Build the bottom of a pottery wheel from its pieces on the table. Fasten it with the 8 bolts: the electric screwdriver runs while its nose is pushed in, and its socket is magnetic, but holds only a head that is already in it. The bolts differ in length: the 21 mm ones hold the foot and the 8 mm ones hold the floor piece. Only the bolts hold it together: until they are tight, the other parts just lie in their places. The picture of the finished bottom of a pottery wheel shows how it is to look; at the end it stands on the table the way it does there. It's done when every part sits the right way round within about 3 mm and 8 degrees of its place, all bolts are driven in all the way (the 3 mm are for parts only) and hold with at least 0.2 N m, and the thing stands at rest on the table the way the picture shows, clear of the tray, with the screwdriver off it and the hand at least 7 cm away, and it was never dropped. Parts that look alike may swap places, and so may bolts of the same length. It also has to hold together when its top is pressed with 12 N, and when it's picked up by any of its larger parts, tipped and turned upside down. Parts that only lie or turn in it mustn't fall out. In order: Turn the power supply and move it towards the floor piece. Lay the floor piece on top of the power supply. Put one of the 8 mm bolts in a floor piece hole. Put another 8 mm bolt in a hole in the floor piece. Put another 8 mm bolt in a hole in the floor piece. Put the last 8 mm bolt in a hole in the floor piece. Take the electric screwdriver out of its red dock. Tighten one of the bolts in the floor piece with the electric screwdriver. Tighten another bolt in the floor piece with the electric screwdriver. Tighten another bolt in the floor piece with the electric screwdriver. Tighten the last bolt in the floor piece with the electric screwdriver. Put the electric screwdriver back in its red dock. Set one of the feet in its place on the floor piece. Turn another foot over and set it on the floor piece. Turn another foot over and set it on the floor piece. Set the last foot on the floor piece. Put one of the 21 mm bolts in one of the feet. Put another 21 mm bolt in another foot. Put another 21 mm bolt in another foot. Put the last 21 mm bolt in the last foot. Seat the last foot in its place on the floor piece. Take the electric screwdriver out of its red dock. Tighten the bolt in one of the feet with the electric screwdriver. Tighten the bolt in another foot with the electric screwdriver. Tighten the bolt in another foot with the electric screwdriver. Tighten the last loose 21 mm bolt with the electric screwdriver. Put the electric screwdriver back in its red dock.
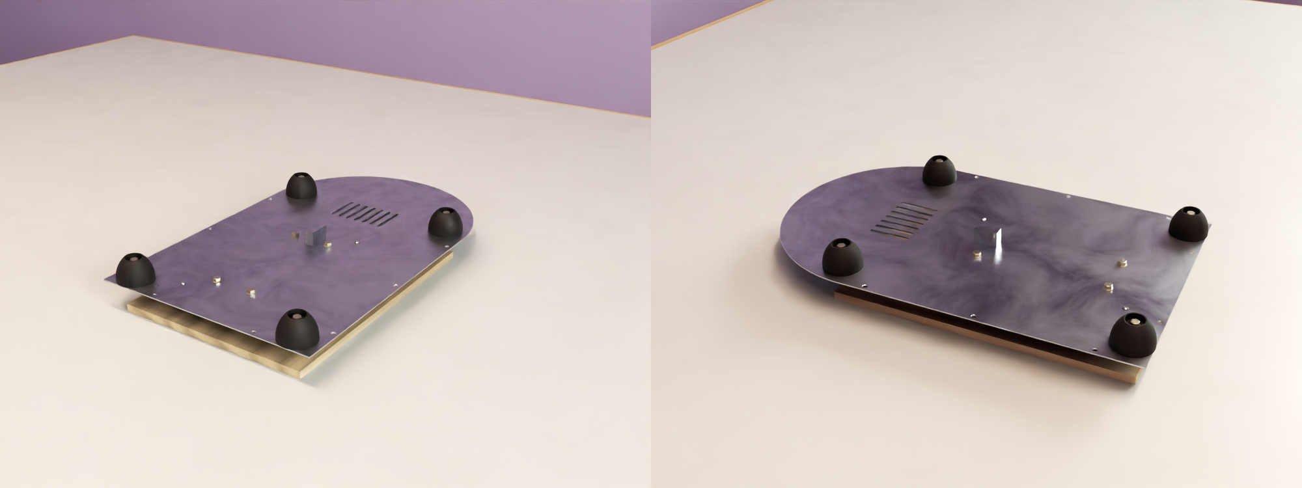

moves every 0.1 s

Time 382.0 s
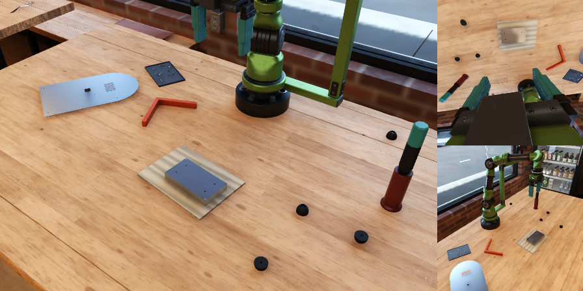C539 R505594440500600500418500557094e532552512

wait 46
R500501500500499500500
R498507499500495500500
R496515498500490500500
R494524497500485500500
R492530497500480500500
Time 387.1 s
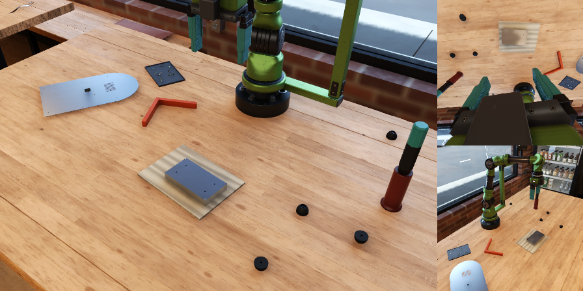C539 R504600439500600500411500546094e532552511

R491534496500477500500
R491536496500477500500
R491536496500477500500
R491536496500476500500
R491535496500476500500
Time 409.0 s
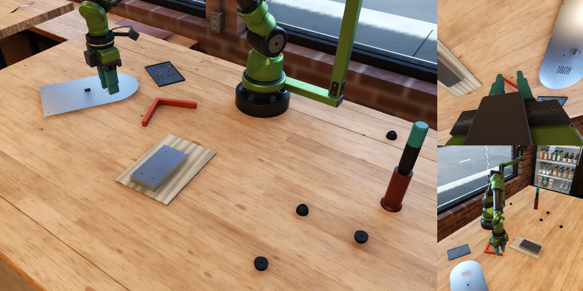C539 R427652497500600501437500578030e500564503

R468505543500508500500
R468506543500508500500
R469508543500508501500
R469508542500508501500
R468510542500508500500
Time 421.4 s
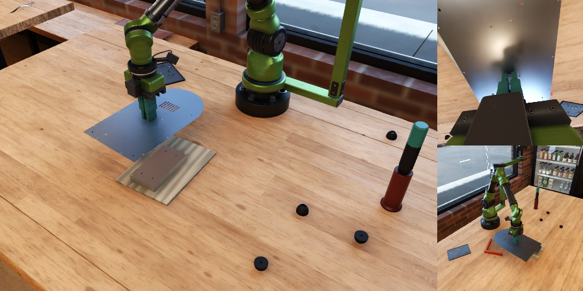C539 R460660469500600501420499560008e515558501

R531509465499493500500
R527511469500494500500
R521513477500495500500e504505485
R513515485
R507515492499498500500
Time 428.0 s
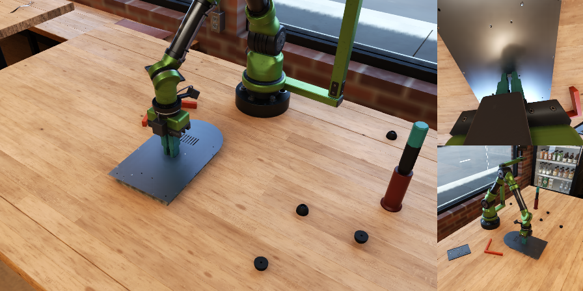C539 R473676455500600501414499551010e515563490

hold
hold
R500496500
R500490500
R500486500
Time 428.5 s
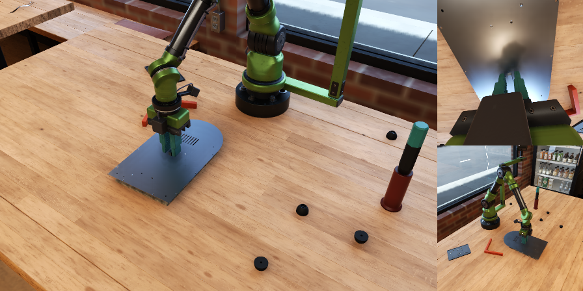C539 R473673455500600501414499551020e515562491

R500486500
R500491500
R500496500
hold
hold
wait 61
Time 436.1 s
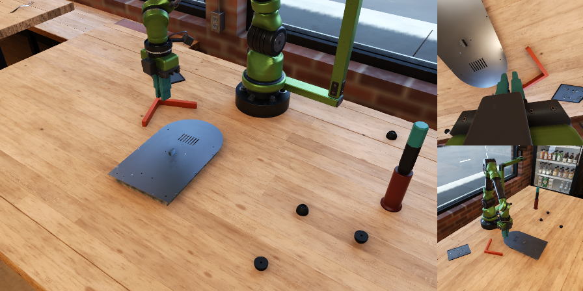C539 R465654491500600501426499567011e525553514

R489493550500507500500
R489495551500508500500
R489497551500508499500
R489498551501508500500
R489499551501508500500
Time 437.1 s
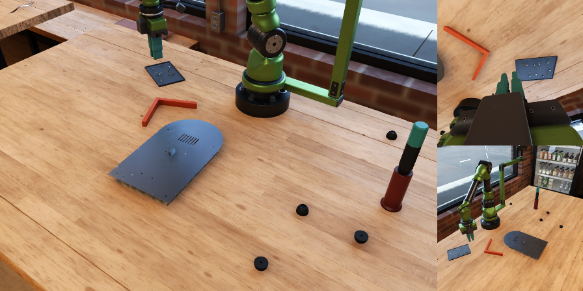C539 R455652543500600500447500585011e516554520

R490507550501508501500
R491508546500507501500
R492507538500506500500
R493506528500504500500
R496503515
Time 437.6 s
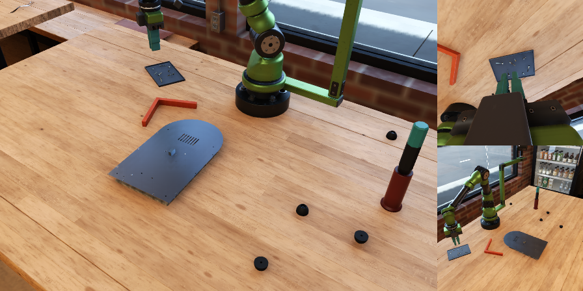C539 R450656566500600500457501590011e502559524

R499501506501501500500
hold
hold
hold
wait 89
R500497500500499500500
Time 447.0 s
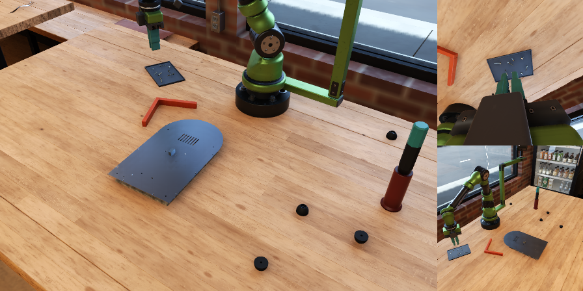C539 R450656567500600500458500591011e501560524

R501489500500496500500
R502487500501490498500
R504493500502483497500
R505500499502478496500
R506505500503476496500
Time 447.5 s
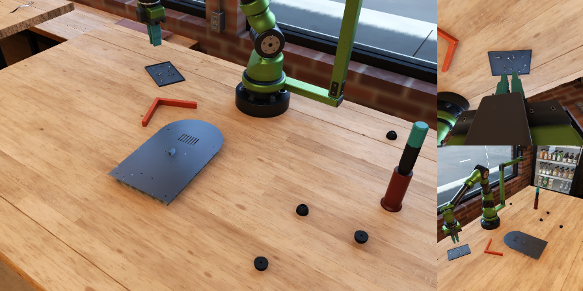C539 R451653567504600503438500579011e504558524

R507508500504475496500
R507509500504476497500
R506509500504476497500
R506509500505476497500
R506509500505475498500
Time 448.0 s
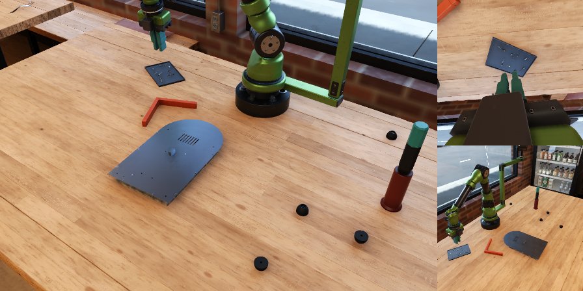C539 R455657567506599513410500544011e505558524

R507509501505475499500
R507509500505476499500
R506509500505476499500
R506509500505476499500
R506509500505476500500
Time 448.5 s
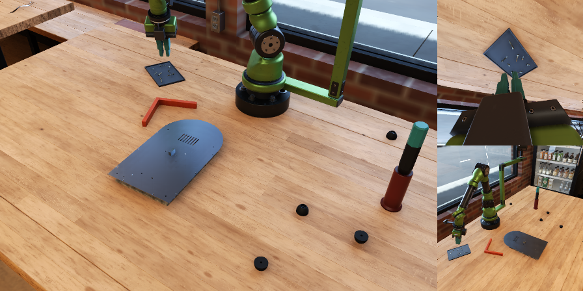C539 R458662567500597524400500500011e509556524

R506509500505476501500
R506509501505476501500
R506510501505476501500
R506513500504477502500
R505516500503482502500
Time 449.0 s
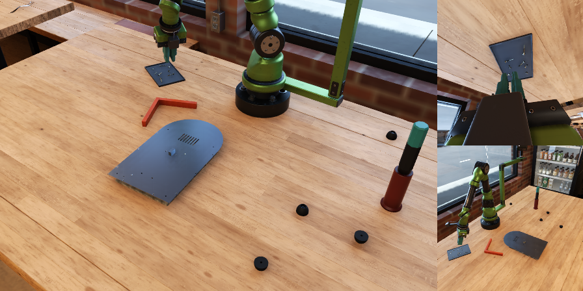C539 R461668567486595529410500457011e513555525

R503518501502489501500
R501516500501494500500
R501508500
hold
hold
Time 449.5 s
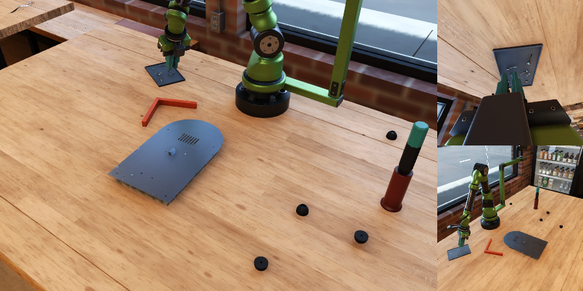C539 R462674567482594529415500447011e509556526

R500500500
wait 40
R498501504
R494504510
R491506515
R490507516
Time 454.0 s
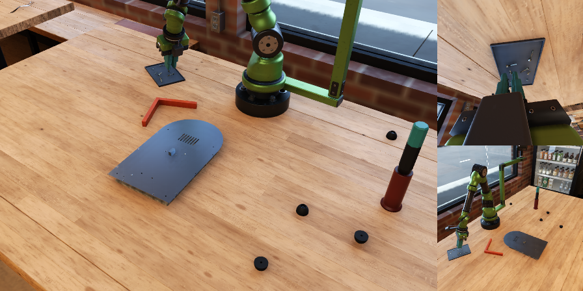C539 R460675571482594529415500447011e506557528

R491507514e486507506
R494507509
R498507504
R499506501
R500505500
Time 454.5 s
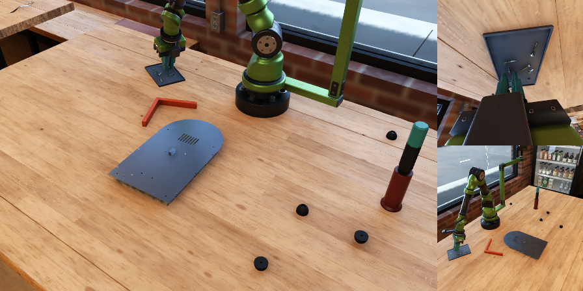C539 R458679575482594529415500447011e501560530

R500504500
R500503499
R500503499
R500503500
hold
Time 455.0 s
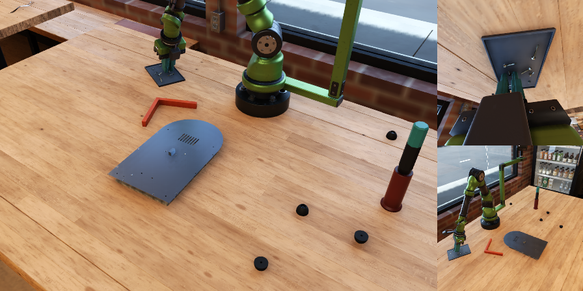C539 R458681575482594529415500447011e499561531

hold
hold
R500500500500500501489
hold
hold
hold
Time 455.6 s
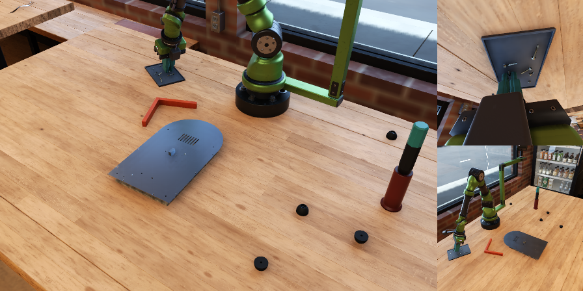C539 R458681575481594529415499447006e499561531

hold
hold
hold
hold
hold
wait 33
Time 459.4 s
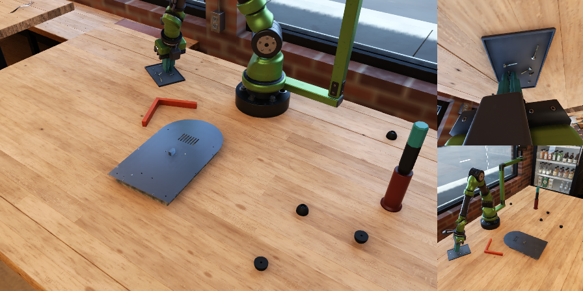C539 R458681575481594529415499447006e499561531

hold
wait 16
R500498500
R500489497
R500479491500499499500
R499472477500497499500
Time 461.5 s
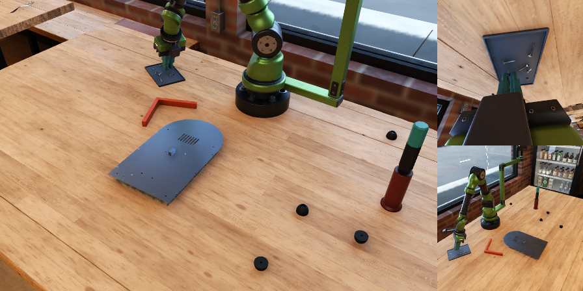C539 R458677574481594529415499447006e504559529

R498471464500495500500
R498475456500494500500
R498479453500494500500
R498482451500493500500
R499485449500493500500
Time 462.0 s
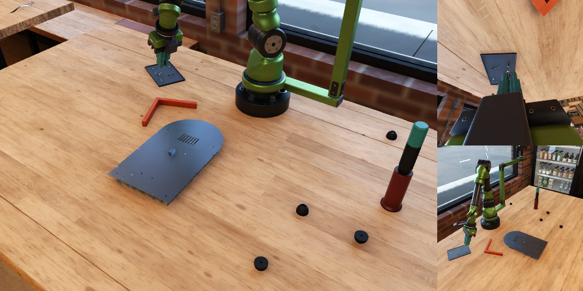C539 R457664553478594527421500439006e521553522

R501488448500493499500
R502491447499493499500
R502493447499493500500
R503495447500494500500
R504497447500494500500
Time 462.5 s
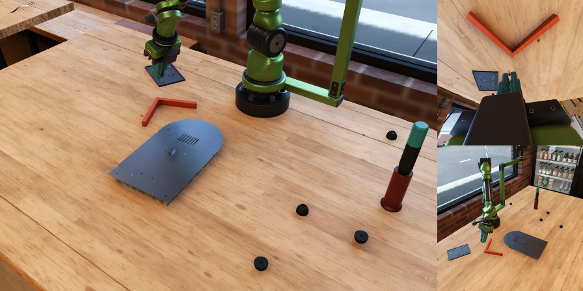C539 R457658523475594524430500428006e527552521

R505499447499493500500
R505500446499493500500
R505501446499493500500
R505503446500493500500
R505504447500493500500
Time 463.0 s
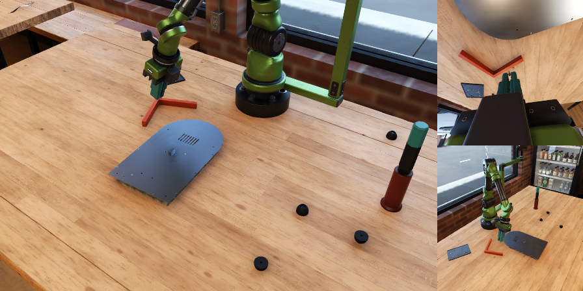C539 R460658494472594521440500420006e525553513

R505504447500493500500
R505505447499493500500e494508473
R504508447499494499500
R502510448499494500500
R501512450500493500500
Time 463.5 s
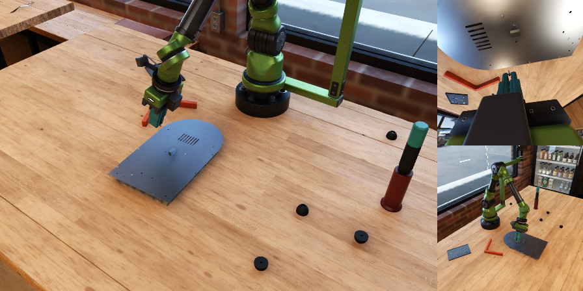C539 R462662466471594517449500414006e520557498

R502513452500493500500
R502513460499495500500
R501512471499496500500
R500511482
R500510490
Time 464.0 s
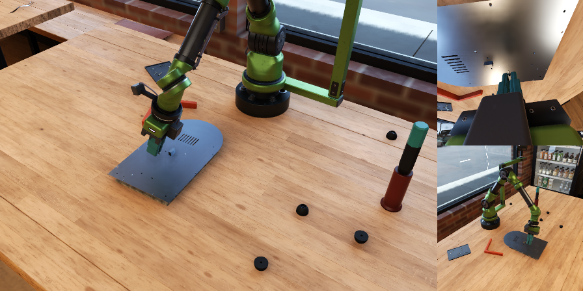C539 R463669447469594515457500410006e516564486

R500510496500499501500
R500511498
R500511499
R500510499
R500506500
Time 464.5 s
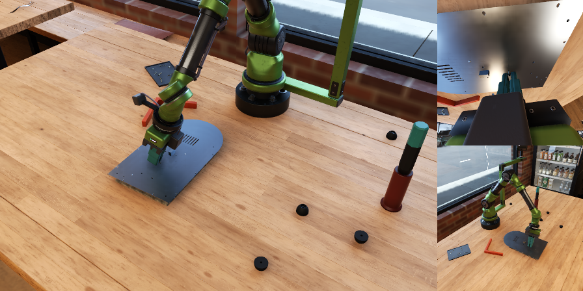C539 R463674446469594515458500409006e515567483

R500502500500500500516
hold
hold
hold
hold
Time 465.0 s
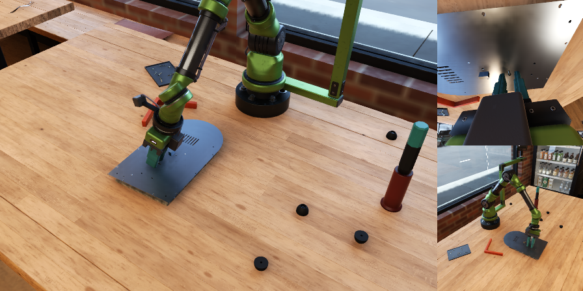C539 R463675446469594515458500409022e515567482

hold
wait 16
R500500500499500498500
R500499501498501496500
R500499501496501492500
R500500500494501488500
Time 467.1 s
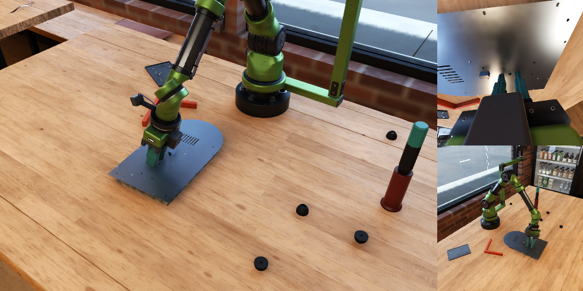C539 R463675446475596512457500410022e513567484

R500501500493502486500
R500502500493502485500
R500503500494502487500
R500503500495501491500
R500503500496501494500
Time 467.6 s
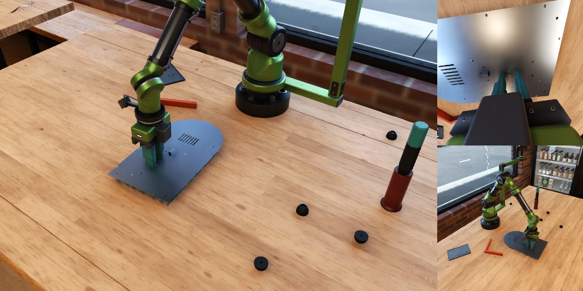C539 R463675446496600502454500411022e503568491

hold
hold
hold
R500500500500500500478
hold
hold
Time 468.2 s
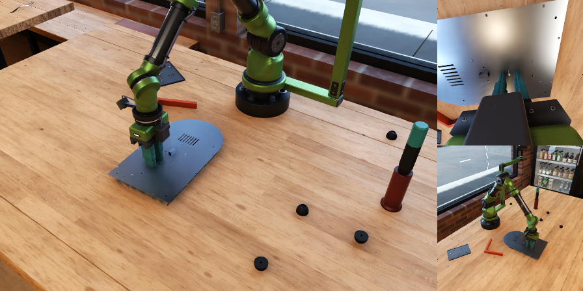C539 R463676446500600499454499411013e501568491

hold
hold
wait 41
R501496501501500501500
R501487502502500503500
R502481503504500508500
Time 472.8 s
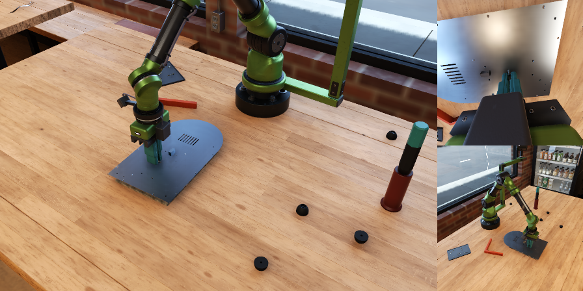C539 R463674446498600501454500411006e503567492

R504482504508501515500
R507486505511501520500
R507491506512501522500
R507494506513501523500
R507496505513502523500
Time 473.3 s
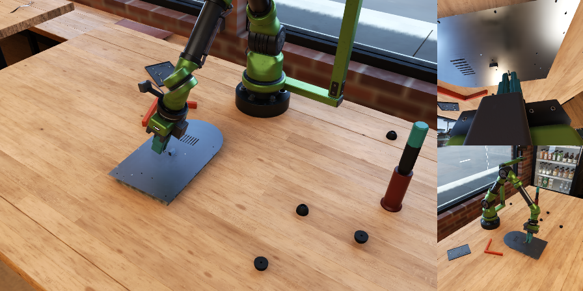C539 R466667449465592519453500412006e519563487

R507496505512502523500
R508497506512501523500
R509497506513501522500
R509497505513502522500
R508497504513502522500
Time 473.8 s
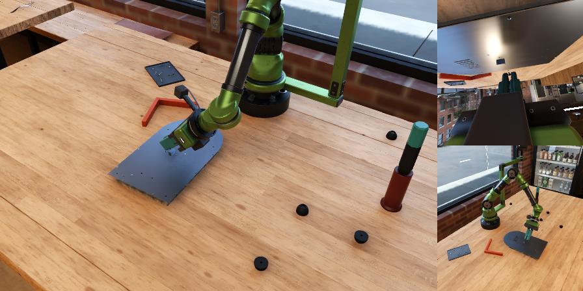C539 R471665452433563539450500413006e533570474

R508498503512501522500
R508500503511501519500
R507505503509501515500
R505509503506500510500
R502511502504500506500
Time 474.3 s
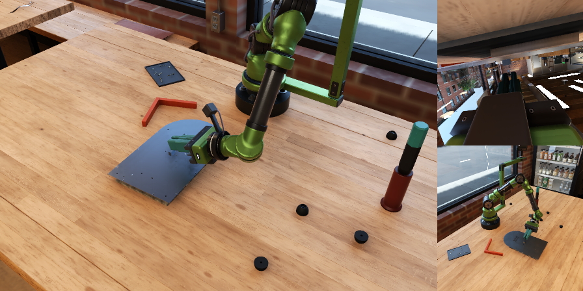C539 R474667454418532548449500414006e544583462

R500511501
R500508500
R501505499
R500504499
R500503500
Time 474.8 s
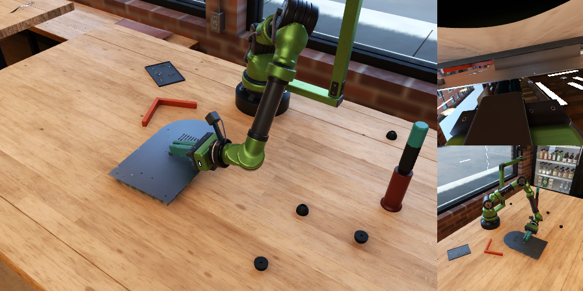C539 R474670454418530549449500414006e545587459

hold
hold
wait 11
R500501500
hold
R500502500
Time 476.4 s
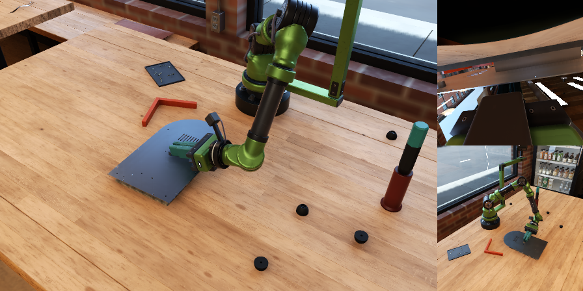C539 R474671454418530549449500414006e545587459

R500502500
R500502500
R500502500
R500503500
hold
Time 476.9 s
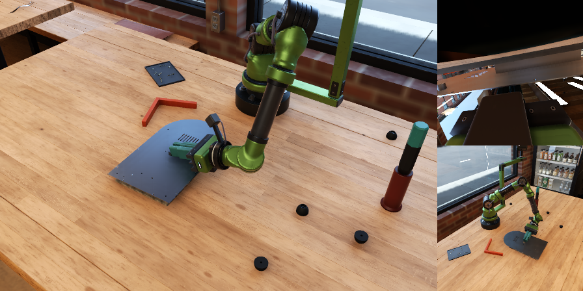C539 R474672454418529549449500414006e545588459

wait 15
R500502499
R500501499
R500500499
hold
R500499500
hold
hold
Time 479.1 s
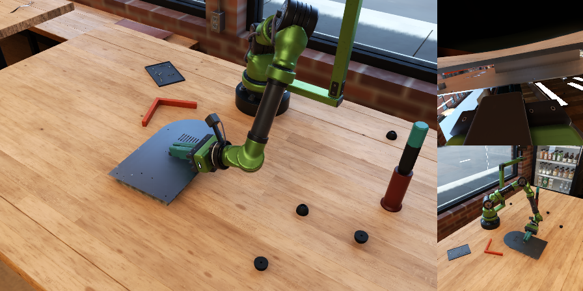C539 R474671454418530549449500414006e545588459

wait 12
R500501500
R500502500
hold
R500501500
R500501500
